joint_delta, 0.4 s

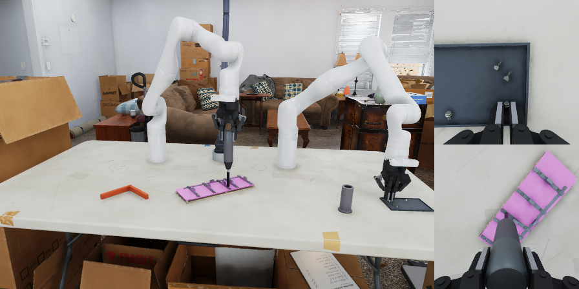R joints 57 33 13 74 -7 74 -59, 403 75 238, 0 0 -100, -26 -97 0, 37. L joints -66 52 -35 94 37 47 12, 410 687 28, 0 -1 -100, 6 -100 1, 6. Camera 1583 190 542, -95 -13 -28, -13 99 0

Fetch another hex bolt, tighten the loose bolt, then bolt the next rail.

R500499500498500502500463 L501501500499500500500505
